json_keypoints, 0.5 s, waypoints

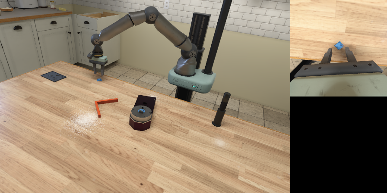R 445 -486 62, 0 0 -100, 21 -98 0, 44. Base. Camera 1333 289 617, -77 -36 -53, -46 88 8
{"arm": {"points": [444.1, -485.3, 182.3, 437.9, -454.4, 62.2, 451.1, -517.0, 62.4]}, "base": [0.0, 0.0, 0.000]}

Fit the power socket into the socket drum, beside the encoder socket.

{"arm": {"points": [438.9, -488.1, 156.5, 425.0, -470.6, 36.3, 455.4, -506.3, 36.7]}, "base": [0.0, -0.1, 0.000]}
